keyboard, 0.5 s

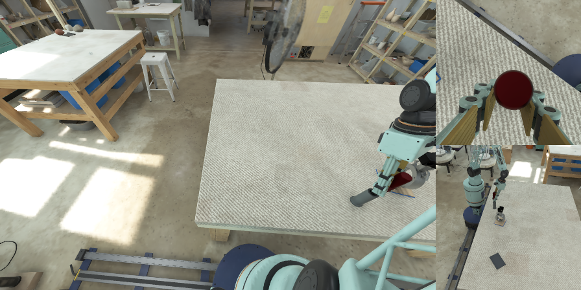R 616 533 243, 17 93 -33, -90 0 -44, 34. Base. Head 12 50. Camera 686, 0 77 64, 100 0 0

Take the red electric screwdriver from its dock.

> d1 r69 w1 x14
